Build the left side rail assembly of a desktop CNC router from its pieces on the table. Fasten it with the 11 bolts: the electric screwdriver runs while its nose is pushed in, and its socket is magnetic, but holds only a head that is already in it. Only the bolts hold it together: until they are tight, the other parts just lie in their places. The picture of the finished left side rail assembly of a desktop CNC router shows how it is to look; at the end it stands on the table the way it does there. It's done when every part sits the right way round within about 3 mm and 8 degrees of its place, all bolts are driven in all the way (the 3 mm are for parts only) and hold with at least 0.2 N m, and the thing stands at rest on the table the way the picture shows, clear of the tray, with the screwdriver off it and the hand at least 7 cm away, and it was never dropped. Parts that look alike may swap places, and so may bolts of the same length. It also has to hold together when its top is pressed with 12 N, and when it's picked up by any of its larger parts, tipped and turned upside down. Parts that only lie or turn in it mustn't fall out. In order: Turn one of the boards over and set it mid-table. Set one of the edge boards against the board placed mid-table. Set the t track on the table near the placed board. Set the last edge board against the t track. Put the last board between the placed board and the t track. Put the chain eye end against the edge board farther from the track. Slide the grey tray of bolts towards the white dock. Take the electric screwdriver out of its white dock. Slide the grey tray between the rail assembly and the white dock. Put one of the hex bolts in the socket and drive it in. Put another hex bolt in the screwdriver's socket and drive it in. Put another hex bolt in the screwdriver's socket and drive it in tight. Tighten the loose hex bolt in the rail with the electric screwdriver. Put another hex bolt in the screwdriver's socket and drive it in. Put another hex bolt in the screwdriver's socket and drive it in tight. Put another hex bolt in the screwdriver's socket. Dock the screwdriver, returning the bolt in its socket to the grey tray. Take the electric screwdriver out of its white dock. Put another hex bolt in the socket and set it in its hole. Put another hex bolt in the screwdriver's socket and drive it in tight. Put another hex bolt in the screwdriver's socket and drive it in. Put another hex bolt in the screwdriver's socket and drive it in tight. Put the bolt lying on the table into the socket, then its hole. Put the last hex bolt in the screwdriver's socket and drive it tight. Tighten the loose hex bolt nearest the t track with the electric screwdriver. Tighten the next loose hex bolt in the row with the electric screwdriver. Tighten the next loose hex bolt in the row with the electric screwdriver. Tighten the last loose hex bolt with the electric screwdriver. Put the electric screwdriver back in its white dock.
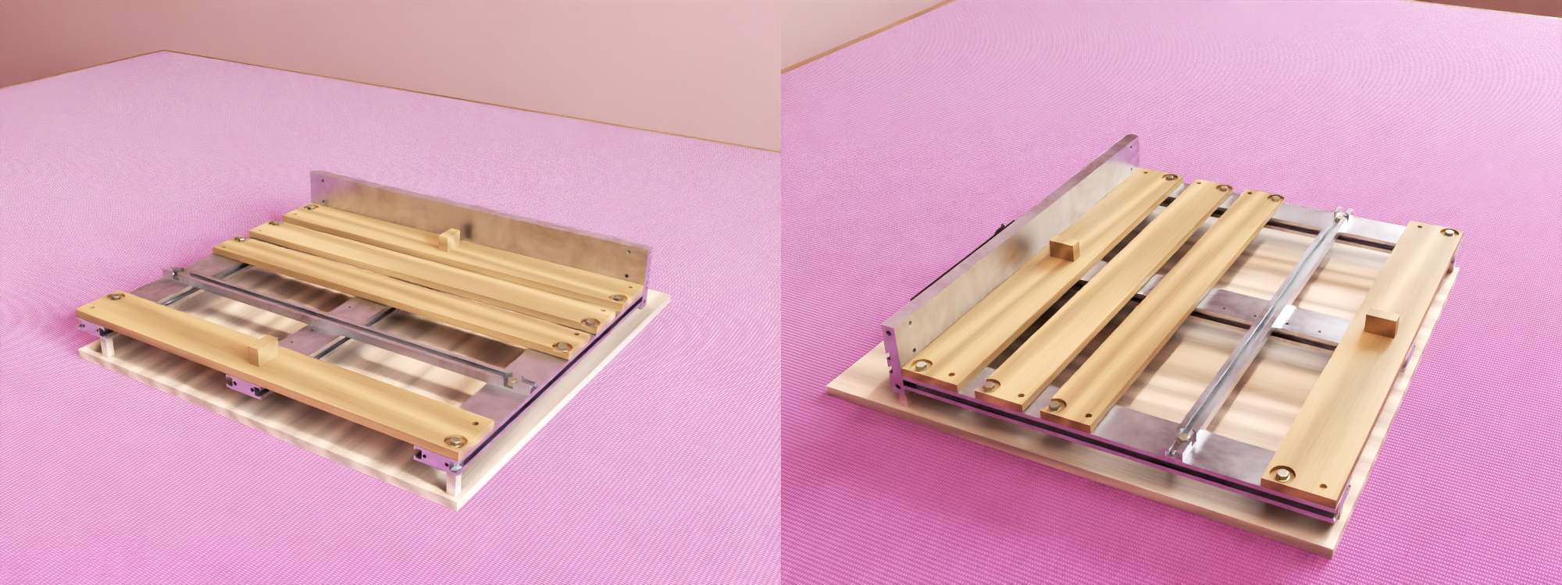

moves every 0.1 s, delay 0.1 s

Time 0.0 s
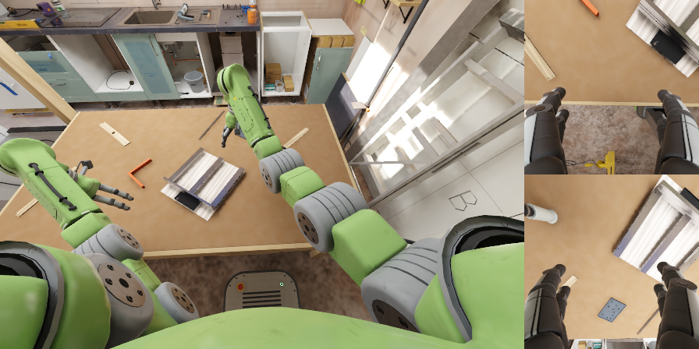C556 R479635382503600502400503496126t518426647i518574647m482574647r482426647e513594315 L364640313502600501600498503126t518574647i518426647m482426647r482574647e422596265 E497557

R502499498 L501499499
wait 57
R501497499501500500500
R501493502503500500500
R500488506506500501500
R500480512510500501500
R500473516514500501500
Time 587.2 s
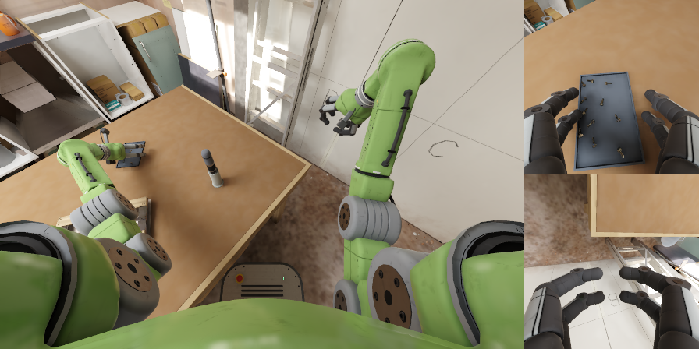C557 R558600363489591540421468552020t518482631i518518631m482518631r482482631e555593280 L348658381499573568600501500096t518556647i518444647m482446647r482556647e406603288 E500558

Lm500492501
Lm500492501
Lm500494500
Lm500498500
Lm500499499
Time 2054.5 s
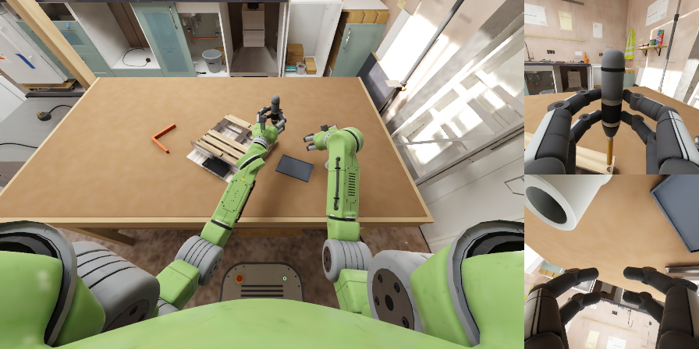C558 R558636383502565576408530476030t518477631i518523631m482523631r482477631e550620263 L510619393536497593593500464023t518520645i518480646m482480646r482520645e458626265 E500558

L500505500
hold
hold
L499499498
hold
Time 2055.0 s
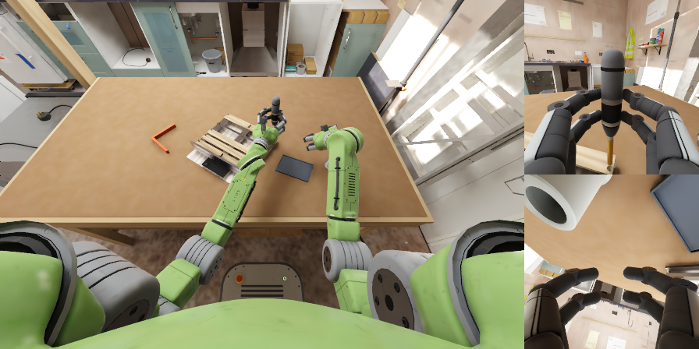C558 R558636383502565576408530476030t518477631i518523631m482523631r482477631e550620263 L511621393536497593593500464023t519520645i518480646m482480646r482520645e459627265 E500558

hold
hold
hold
hold
Lr500458476
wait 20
Li500545470
hold
hold
hold
hold
L499500498
L499501498
L499501498
L500501499t499470484
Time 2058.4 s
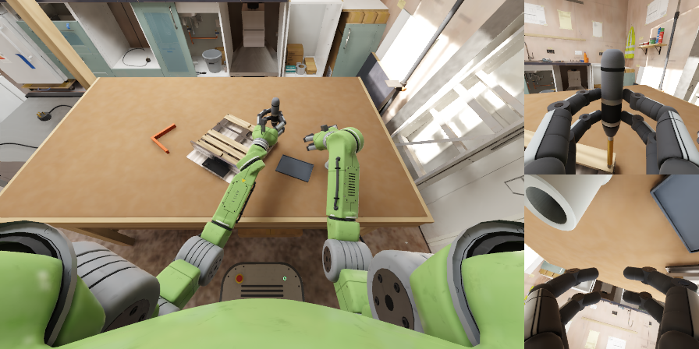C558 R558636383502565576408530476030t518477631i518523631m482523631r482477631e550620263 L510622393536497593593500464023t519520645i518480646m482480646r482520645e458627265 E500558

L500502499
L500501499
L499500498
hold
hold
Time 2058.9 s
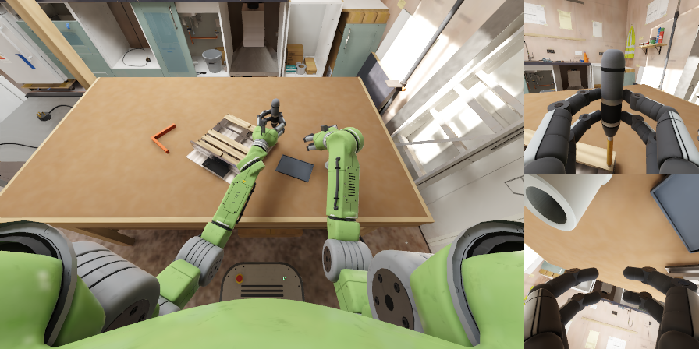C558 R558636383502565576408530476030t518477631i518523631m482523631r482477631e550620263 L510623392536497593593500464023t518520645i518480646m482480646r482520645e458628265 E500558

hold
hold
hold
L500499499
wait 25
L500500499
L501503499
L501504499
L500505499t501470484r500459476
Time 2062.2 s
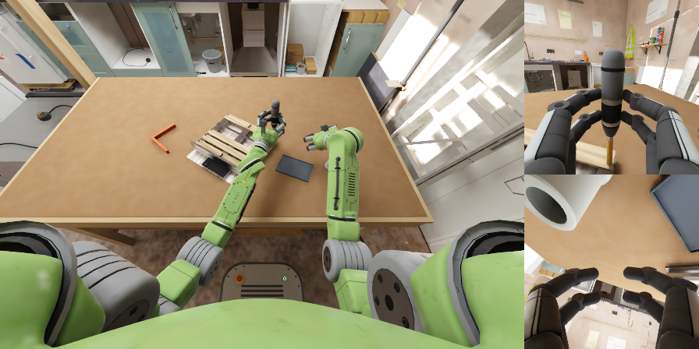C558 R558636383502565576408530476030t518477631i518523631m482523631r482477631e550620263 L511624392536497593593500464023t518520645i518481646m482480646r482519645e458628265 E500558

L499506499m500544474
L499506499
hold
hold
hold
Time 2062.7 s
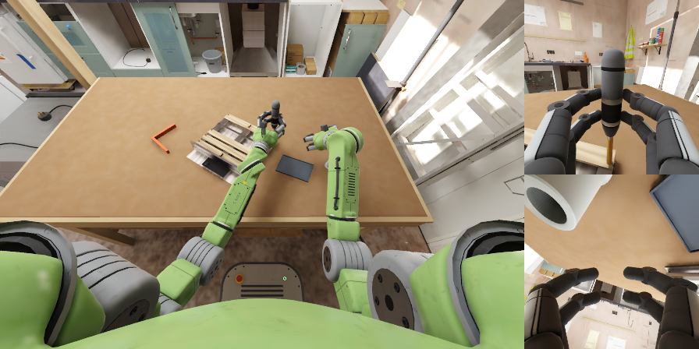C557 R558636383502565576408531476030t518477631i518523631m482523631r482477631e550620263 L511624393536496593593501464023t519520645i518480646m482480646r482519645e459629266 E500558

hold
hold
L500505499
L500506499
hold
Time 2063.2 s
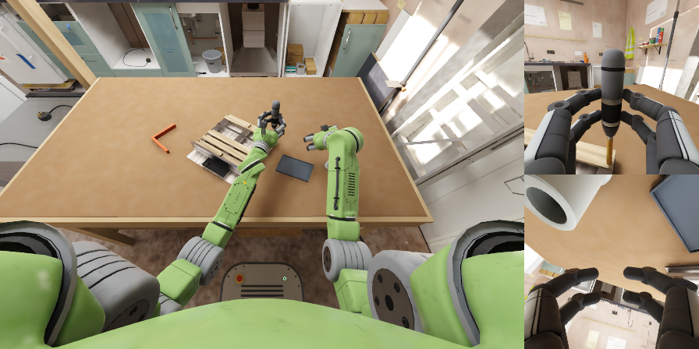C557 R558636383502565576408531476030t518477631i518523631m482523631r482477631e550620263 L511624393536497593593501464023t519520645i518480646m482480646r482519645e459629266 E500558

Lm500544473
hold
L499506499
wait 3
L499507499
hold
hold
L500506500
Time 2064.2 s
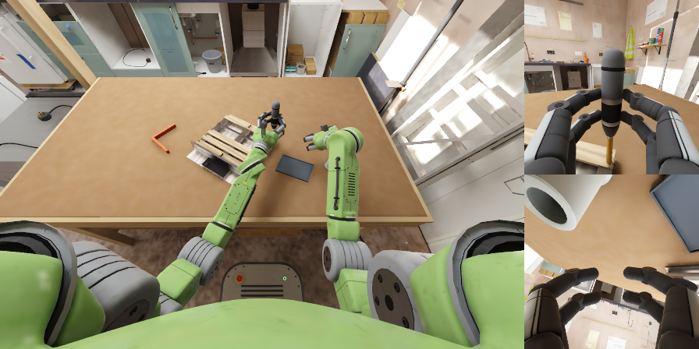C557 R558636383502565576408531476030t518477631i518523631m482523631r482477631e550620264 L511625393536496593593501464023t519520645i518480646m482480646r482519645e459629266 E500558

hold
L499507499
hold
hold
hold
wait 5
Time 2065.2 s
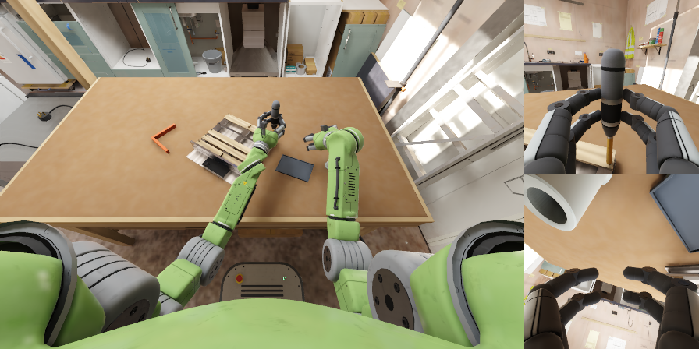C557 R558636383502565576408531476030t518477631i518523631m482523631r482477631e550620264 L511625393536496593593501464023t519520645i518480646m482480646r482519645e459629266 E500558

hold
hold
hold
hold
hold
hold
hold
hold
hold
hold
hold
Lt499470484
hold
hold
hold
hold
Lr500459477
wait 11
L499506499
L500503499
L500499499
L500496499
L500495499
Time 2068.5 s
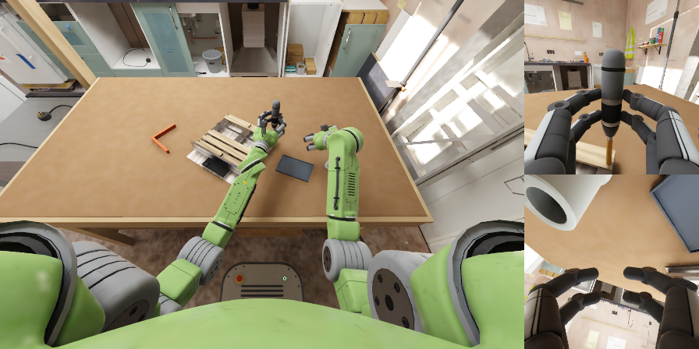C557 R558636383502565576408531476030t518477631i518523631m482523631r482477631e550620263 L511624393536497593593501464023t518520645i518481646m482480646r482519645e459629265 E500558

L500495499
hold
hold
hold
hold
hold
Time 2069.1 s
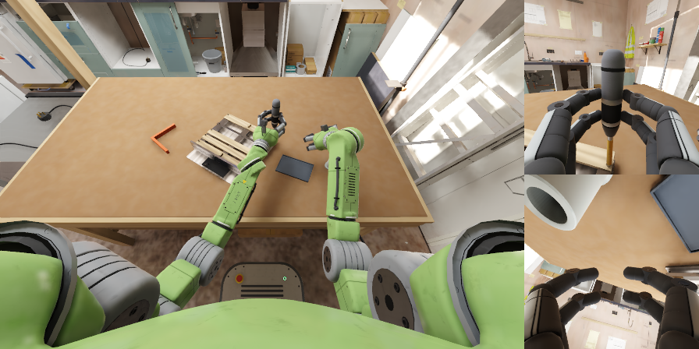C558 R558636383502565576408530476030t518477631i518523631m482523631r482477631e550620263 L511623392536497593593500464023t518520645i518480646m482480646r482520645e458628265 E500558

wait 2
L499497499
L499495499e500502502
L499492499
L500488499
L500488500500500499500
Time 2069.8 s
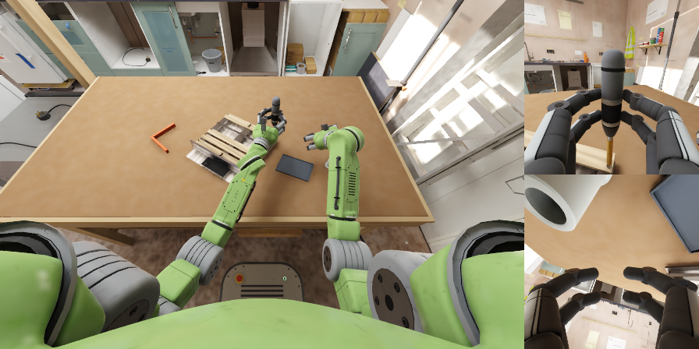C558 R558635383502565576408530476030t518477631i518523631m482523631r482477631e550619263 L511620392536497593593500464023t518520645i518480646m482480646r482520645e459628265 E500558

L500496500
L499502500
L499504499
L499504499
hold
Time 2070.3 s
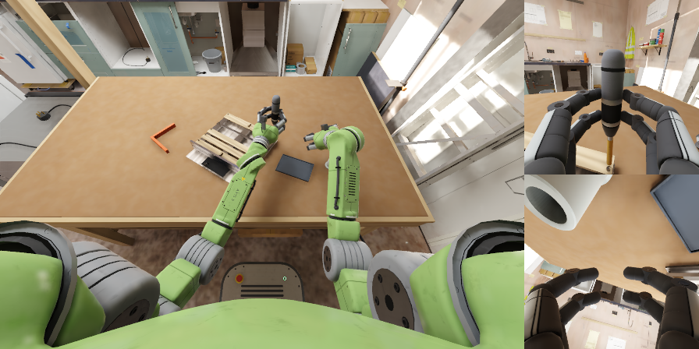C558 R558635383502565576408530476030t518477631i518523631m482523631r482477631e550619263 L511619393536497593593500464023t518520645i518480646m482480646r482520645e459627266 E500558

hold
hold
Lt501470485
hold
hold
hold
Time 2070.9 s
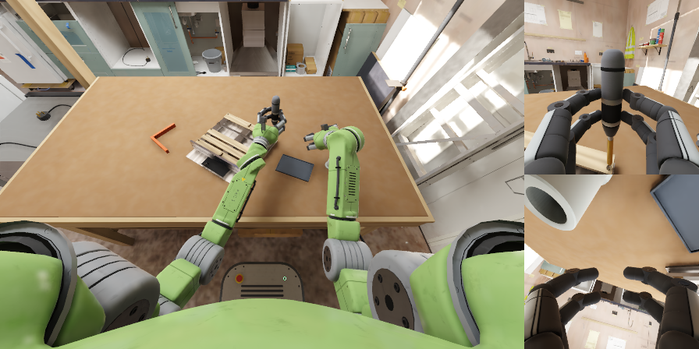C558 R558635383502565576408530476030t518477631i518523631m482523631r482477631e550619263 L511620393536497593593500464023t519520645i518480646m482480646r482520645e459627266 E500558

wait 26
L499499498
L498500498
L498501498
L499502498
L499503498
L500502498
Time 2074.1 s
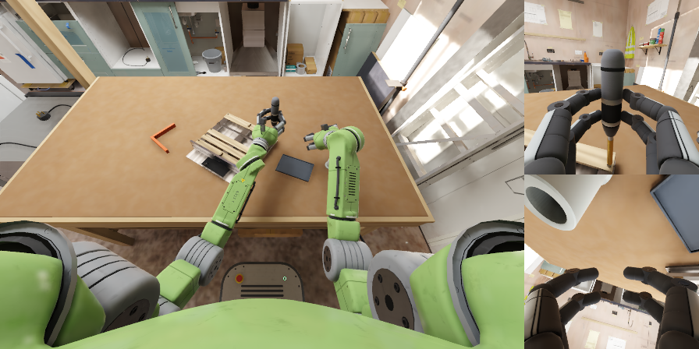C558 R558635383502565576408530476030t518477631i518523631m482523631r482477631e550619263 L510621392536497593593500464023t519520645i518480646m482480646r482520645e458628265 E500558

L500501499
hold
L499499499
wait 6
Lt499470485
hold
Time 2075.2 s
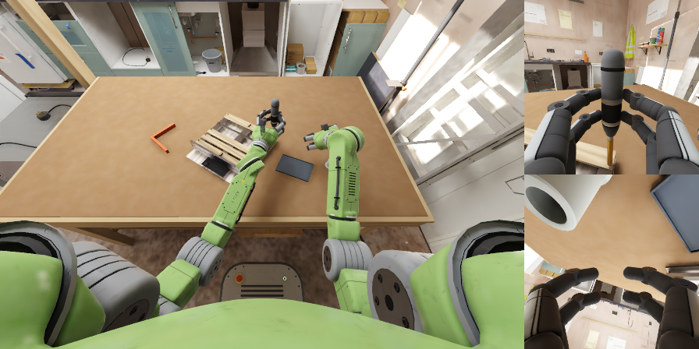C558 R558635383502565576408530476030t518477631i518523631m482523631r482477631e550619263 L510622392536497593593500464023t519520645i518480646m482480646r482520645e458628265 E500558

hold
Li500545471r500459476
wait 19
L500499499
L500501499
L500503500
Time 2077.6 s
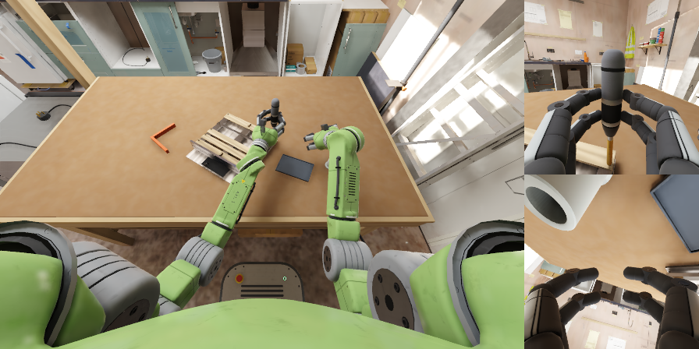C558 R558635383502565576408530476030t518477631i518523631m482523631r482477631e550619263 L510622392536497593593500464023t518520645i518480646m482480646r482520645e458628265 E500558

L500504500
L499506499
L499507498
hold
Lt501470485
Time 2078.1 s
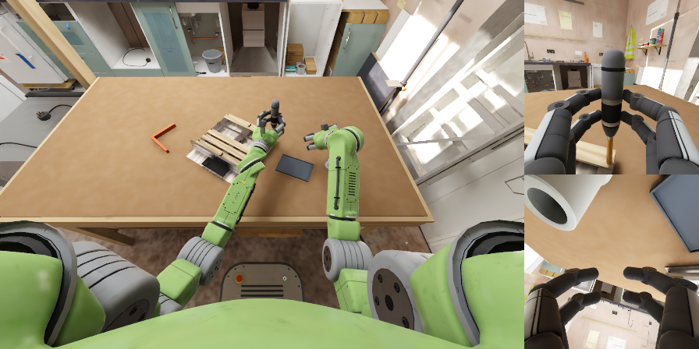C557 R558635383502565576408531476030t518477631i518523631m482523631r482477631e550619264 L510623393536496593593500464023t518520645i518481646m482480646r482520645e458629266 E500558

hold
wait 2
L500505499
L500506499
hold
hold
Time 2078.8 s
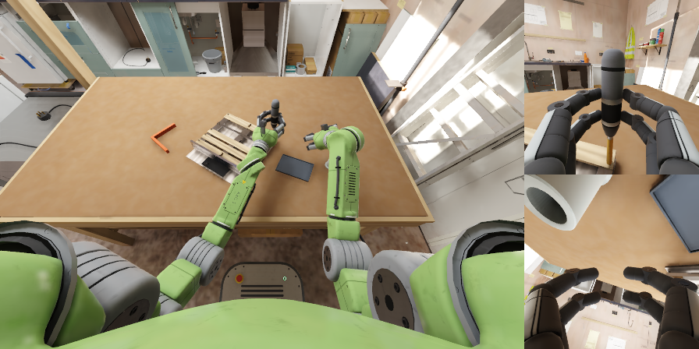C557 R558635383502565576408531476030t518477631i518523631m482523631r482477631e550619264 L510624393536496593593500464023t519520645i518480646m482480646r482520645e458629266 E500558

hold
L499506499
L499507499
hold
Lt499470485
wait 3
L500507499
hold
L499507499
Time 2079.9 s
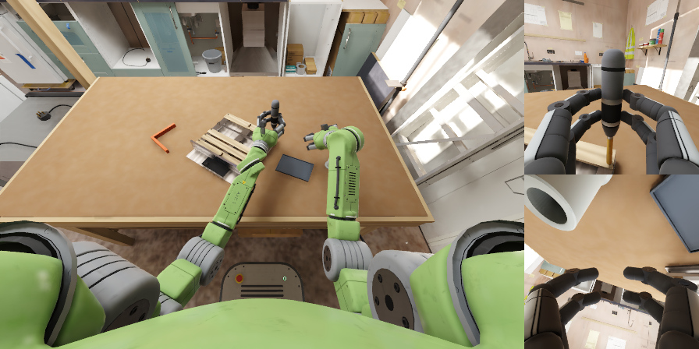C557 R558635383502565576408531476030t518477631i518523631m482523631r482477631e550619264 L510624393536496593593500464023t518520645i518481646m482480646r482519645e458629266 E500558

L499507499499500500500
hold
hold
hold
hold
hold
hold
hold
hold
hold
hold
hold
hold
hold
hold
hold
hold
Lr500459477
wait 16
